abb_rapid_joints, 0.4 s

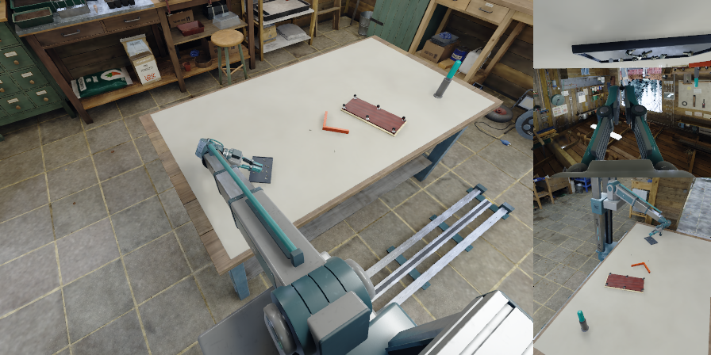R joints 4 70 148 147 -54 -110 -54, 626 -215 58, -58 -72 -39, 77 -64 3, 6. Torso joints 680. Base. Camera 18 130 902, 51 -33 -79, -54 -84 0
MoveAbsJ [4.2,69.6,148.1,147.0,-53.8,-110.3,-53.7], vmax, fine, tool0;
g_MoveTo 6.1;
Set_torso [680.0];
Set_base [0.0,0.0,0.0];

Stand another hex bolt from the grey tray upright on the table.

MoveAbsJ [15.6,75.3,137.5,136.4,-42.7,-101.4,-49.4], vmax, fine, tool0;
g_MoveTo 5.2;
Set_base [0.0,-0.1,0.0];
